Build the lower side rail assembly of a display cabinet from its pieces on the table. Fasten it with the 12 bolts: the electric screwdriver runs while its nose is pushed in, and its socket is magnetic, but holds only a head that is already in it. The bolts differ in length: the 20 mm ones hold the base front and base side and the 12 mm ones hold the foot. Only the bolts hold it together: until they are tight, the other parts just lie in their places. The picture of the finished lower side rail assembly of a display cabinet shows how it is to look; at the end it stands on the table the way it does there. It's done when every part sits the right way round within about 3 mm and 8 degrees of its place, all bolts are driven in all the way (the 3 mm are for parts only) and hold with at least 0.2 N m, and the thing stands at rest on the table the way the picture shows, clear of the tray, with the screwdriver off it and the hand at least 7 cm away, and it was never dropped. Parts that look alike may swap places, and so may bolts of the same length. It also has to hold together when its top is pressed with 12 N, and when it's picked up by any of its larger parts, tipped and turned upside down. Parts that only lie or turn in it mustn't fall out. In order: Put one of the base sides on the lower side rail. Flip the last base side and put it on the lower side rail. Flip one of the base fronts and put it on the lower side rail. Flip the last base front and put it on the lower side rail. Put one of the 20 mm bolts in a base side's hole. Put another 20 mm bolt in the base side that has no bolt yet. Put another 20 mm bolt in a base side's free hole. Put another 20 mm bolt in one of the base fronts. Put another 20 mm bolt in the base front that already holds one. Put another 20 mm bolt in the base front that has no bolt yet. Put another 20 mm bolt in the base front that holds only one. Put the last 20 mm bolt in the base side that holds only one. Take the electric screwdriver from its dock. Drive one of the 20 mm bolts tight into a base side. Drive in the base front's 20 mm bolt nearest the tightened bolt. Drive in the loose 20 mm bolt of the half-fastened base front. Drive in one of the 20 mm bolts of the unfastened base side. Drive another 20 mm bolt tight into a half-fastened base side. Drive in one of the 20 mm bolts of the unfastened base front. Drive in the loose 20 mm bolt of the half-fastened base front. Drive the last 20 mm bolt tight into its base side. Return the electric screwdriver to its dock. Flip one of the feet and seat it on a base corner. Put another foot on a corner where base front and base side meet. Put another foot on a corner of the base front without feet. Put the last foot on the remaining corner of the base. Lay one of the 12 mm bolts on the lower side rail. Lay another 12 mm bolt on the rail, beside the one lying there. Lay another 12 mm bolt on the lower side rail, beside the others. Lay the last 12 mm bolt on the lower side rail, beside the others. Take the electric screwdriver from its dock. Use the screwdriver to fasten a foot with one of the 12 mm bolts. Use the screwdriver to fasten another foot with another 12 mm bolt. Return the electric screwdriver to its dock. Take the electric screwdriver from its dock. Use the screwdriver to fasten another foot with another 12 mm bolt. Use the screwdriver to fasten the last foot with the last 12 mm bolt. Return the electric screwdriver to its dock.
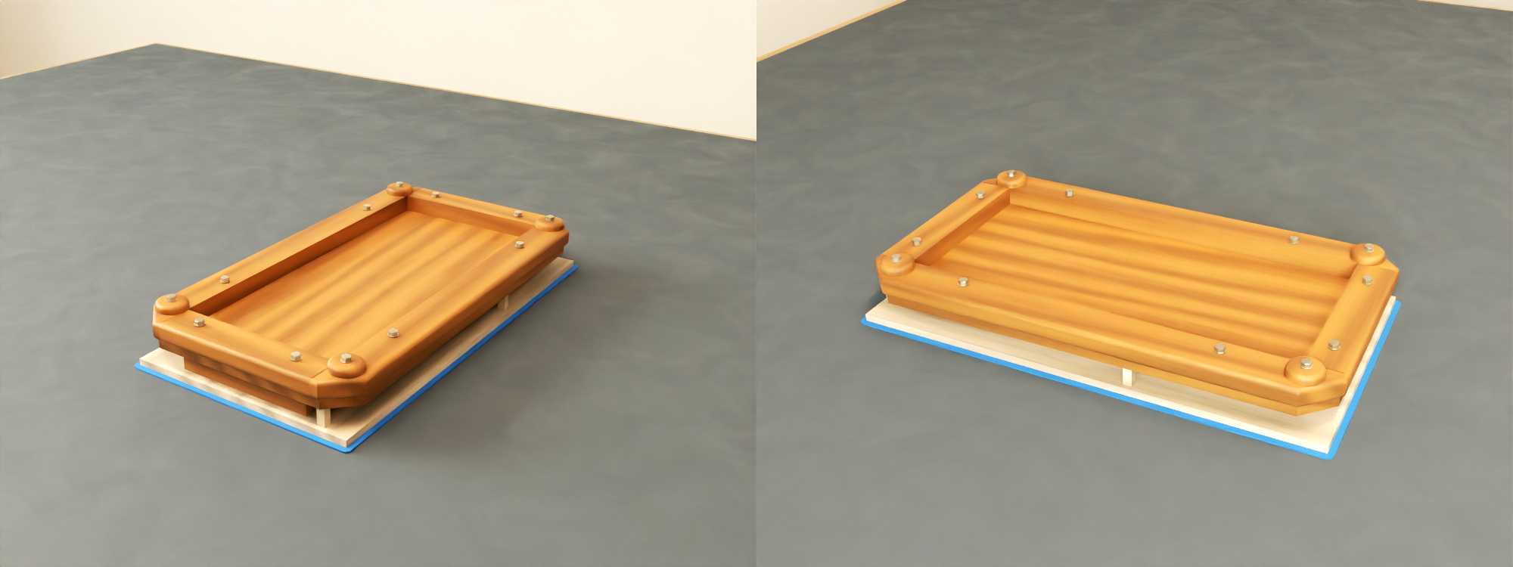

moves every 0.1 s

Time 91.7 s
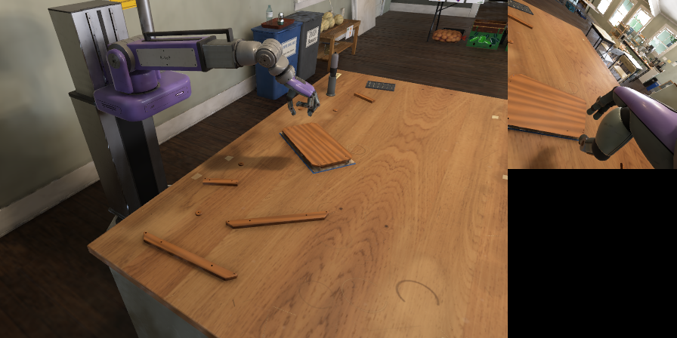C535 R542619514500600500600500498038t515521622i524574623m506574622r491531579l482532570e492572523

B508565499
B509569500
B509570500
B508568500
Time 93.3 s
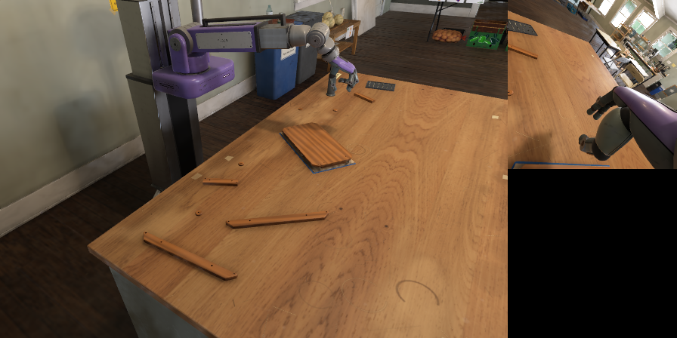C535 R585619563500600500600500498038t515521622i524574623m506574622r491531579l482532570e535572571

hold
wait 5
R500499501
R505499510500498500500
R512499522500496500500
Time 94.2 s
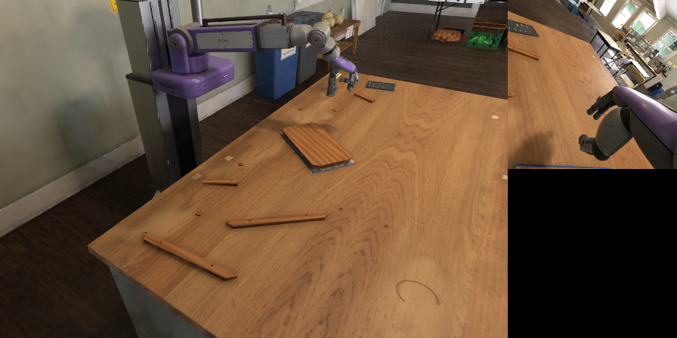C535 R586619565500600500600500498038t515521622i524574623m506574622r491531579l482532570e536572572

R519499534500493500500
R523499541500492500500
R526499545500491500500
R527499545501491499500
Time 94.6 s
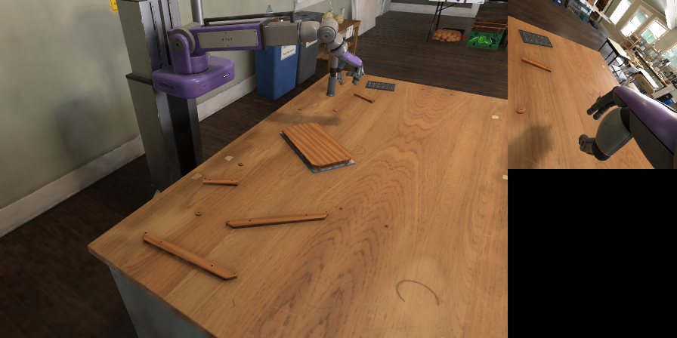C535 R597619583499600499599501511038t515521622i524574623m506574622r491531579l482532570e545571583

R527499545501491499500
R526499545501491499500
R526499545500491500500
R526499545500492500500
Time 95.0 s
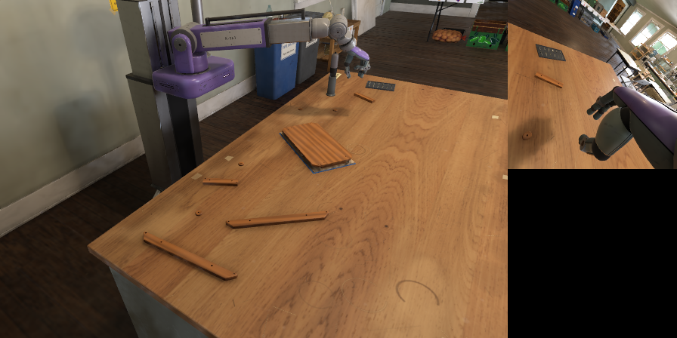C535 R608619602499600499597501523038t515521622i524574623m506574622r491531579l482532570e556571595

R526498545501492499500
R526499544501491499500
R526502543501491499500
R526507544501492500500
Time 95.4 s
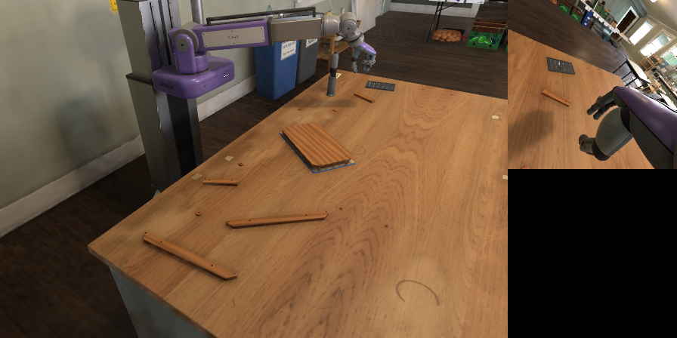C535 R619620620499600500594501535038t515521622i524574623m506574622r491531579l482532570e568572608

R524516541501492500500
R522525538500493499500
R519533532500494499500
R516539529501494499500
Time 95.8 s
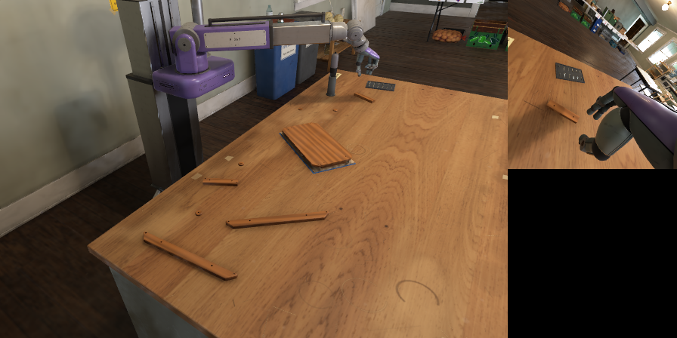C535 R628631635499600500590501544038t515521622i524574623m506574622r491531579l482532570e579580619

R514542526501495500500
R513543524500495500500
R512544524500495499500
R512543523501496499500
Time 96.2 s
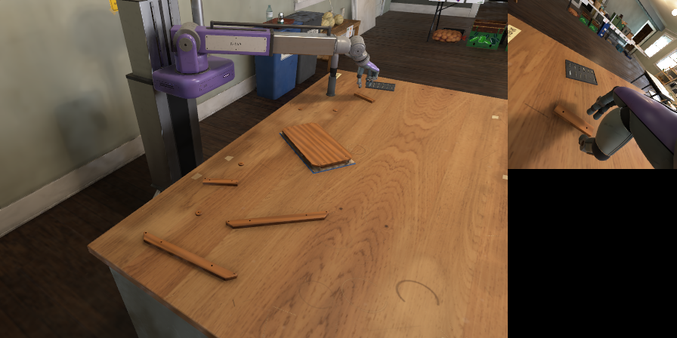C535 R634650646499600500586501550038t515521622i524574623m506574622r491531579l482532570e587595627

R510536519501497499500
R508528516500497499500
R504516509
R501505503
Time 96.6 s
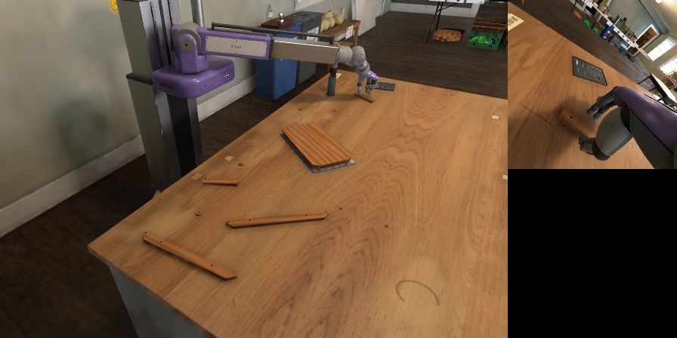C535 R638660651500600500585500553038t515521622i524574623m506574622r491531579l482532570e591606632

hold
hold
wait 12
R501503498
R504509496
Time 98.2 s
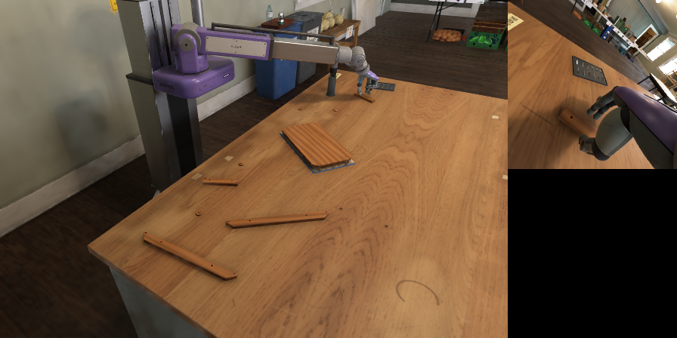C535 R637660651500600500585500553038t515521622i524574623m506574622r491531579l482532570e591607632

R504513496500500501500
R502512498
R500507499
hold
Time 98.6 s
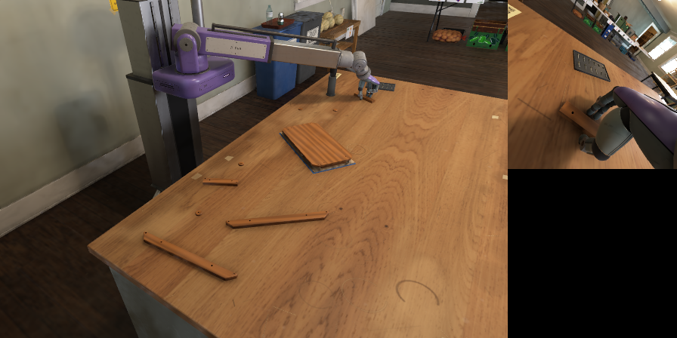C535 R639666650499600500585501553038t515521622i524574623m506574622r491531579l482532570e593611631

hold
R499500500m500500501
Rt499500501
hold
Rm501501501
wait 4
Rm500501500
R499500499t500501500i500498500m500499500
Rt500505500i500494500m500495500
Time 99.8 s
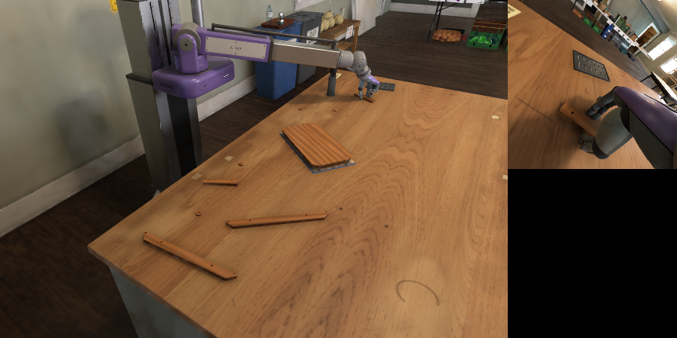C535 R639665650499600500585501553037t515521622i524573623m506574623r491531579l482532570e593611631

Rt500506500i500493500
Ri500493500m500494500
R499500500t500505500i500493500m500494500
Rt500506499i500493499m500494499
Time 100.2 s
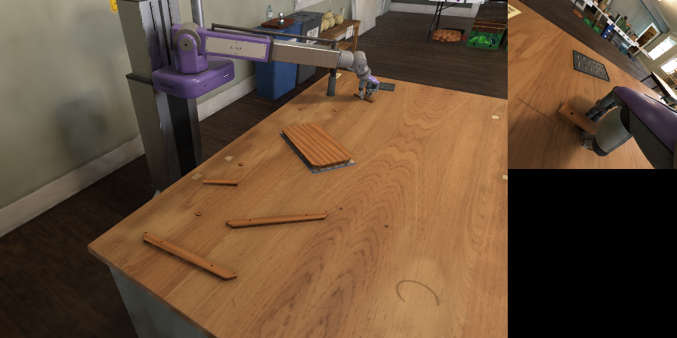C535 R639665650499600500585501553025t515526623i524565623m506567623r491531579l482532570e593611631

R499500500i500493499m500494500
Rt500501499i500499500m500494500
Rt500504499i499499500m500499500
Rt501509497i499497499m500498498r500499497l501499498
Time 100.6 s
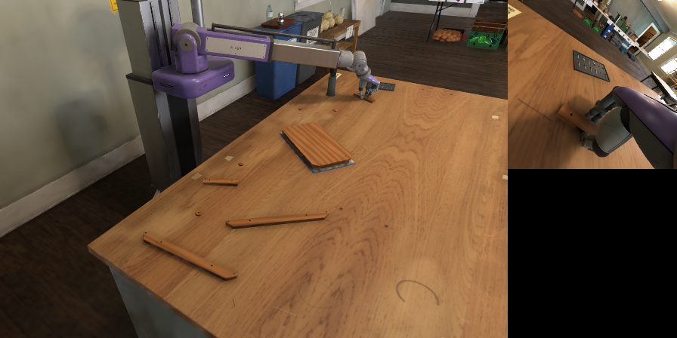C535 R639665650499600500585501553023t515526622i524563623m507564623r491531578l482532570e593611631

Rt501512497i499496499m500498498r500499496l501499496
Rm500497498r500499496l502499496
Rt501510498i499495499m499496499r500499496l502499496
Rt501509498r500499496l502500496
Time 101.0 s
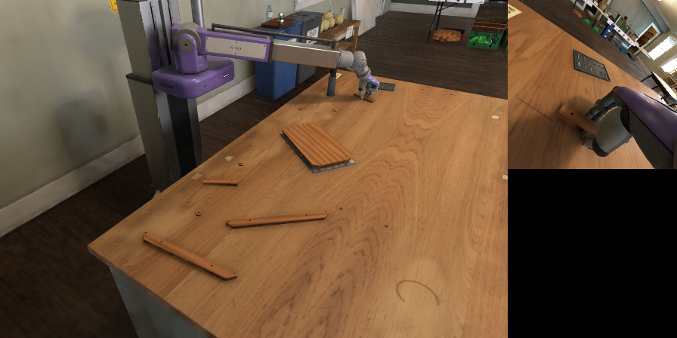C535 R639665650499600500585501553022t515527622i523564623m506564623r492530574l483531565e593611631

Rr500499496l501499496
Rr500499496l501499496
Rr500499496l500500497
R499498499r500499496
R498489497r500499496l500501498
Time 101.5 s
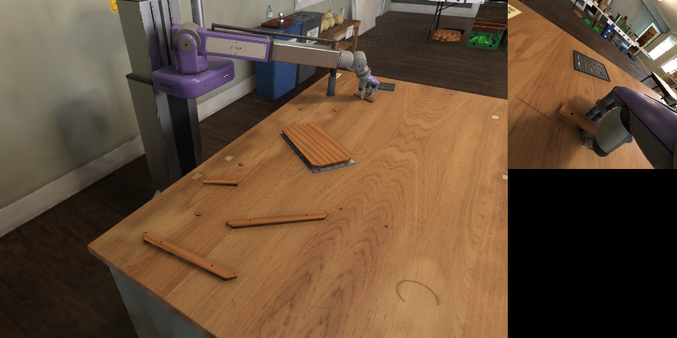C535 R639665650499600500585501553022t515527622i523563623m506564623r492528569l484531560e593611631

R497477494500502499500r500500496
R490473481500507499500
R483475466500512500500
R478480457500515500500t500509498r500500497
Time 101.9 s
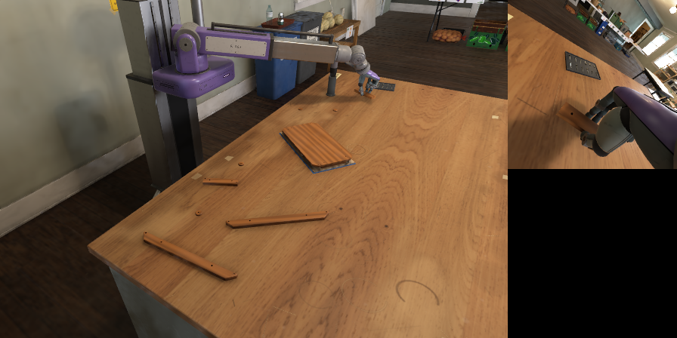C535 R635657642500600500589500545022t515527622i523564623m506564623r492528567l483531558e588603626

R477481454500516500500
R477483453500516500500
R477483451500517500500r500501498
R477486451500517500500
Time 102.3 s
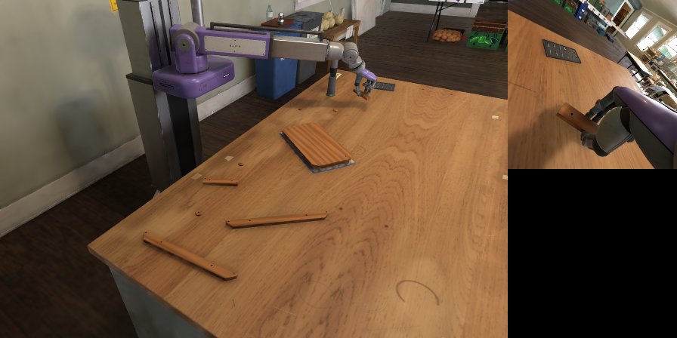C535 R626650623500600501597500524022t514527622i523563623m506564623r492528566l483531558e575597614

R476489451500517500500
R477491450499517501500
R477493450499517501500
R477494449499517500500
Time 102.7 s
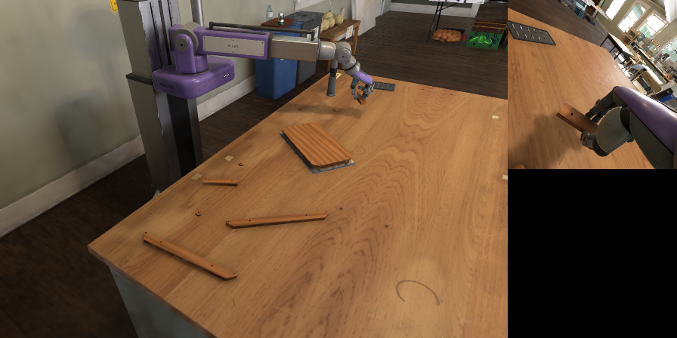C535 R617646603499600501600501500022t514527622i523563623m506564623r492529565l483531558e565594603

R476496449499517500500
R476498448499518500500
R475500449500518500500m500495498
R476500450500517500500
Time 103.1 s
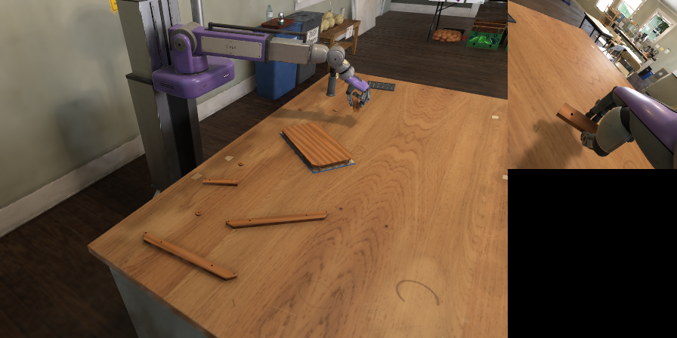C535 R608646582500600501597500475022t514527622i523563623m506564623r492529565l483531558e555594591

R476499450499517501500
R476499450499518501500
R475499450499518500500
R476499450499517500500
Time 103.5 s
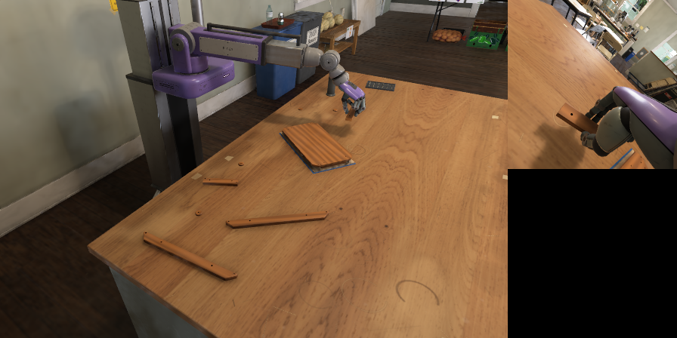C535 R599645564500600501589501455022t514527622i523563623m506564623r492529565l483531558e548593580

R476500449500517500500
R477502450500518501500
R476504449499518501500
R476505449499518500500
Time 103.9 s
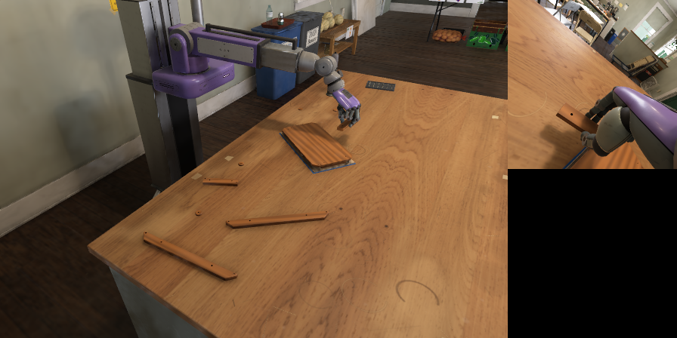C535 R589646541500600502574501432021t514527622i523563623m506564623r492529565l483531558e543594568

R476505450499517500500
R476505451499517500500
R476506450499517501500
R476506450499517501500
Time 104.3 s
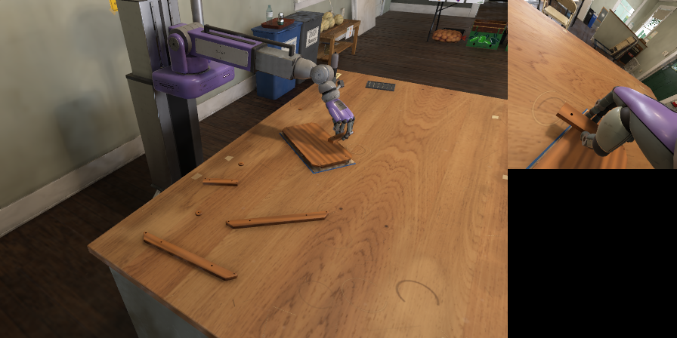C535 R579649521501600501555501417021t514527622i523563623m506564623r492529565l483531558e539596555

R477507451500517500500t501509498
R479507457500515500500i500495499
R483508465499513500500
R490510478499508501500
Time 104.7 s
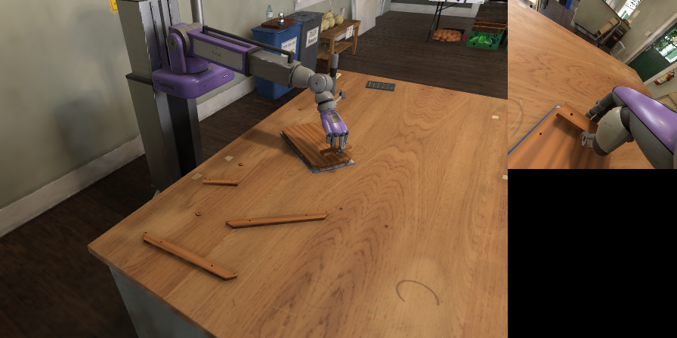C535 R571652503501600502537501407021t514527622i524563623m506564623r492529565l483531558e537599542

R495512490
R499508498499501500500
R499503500
hold
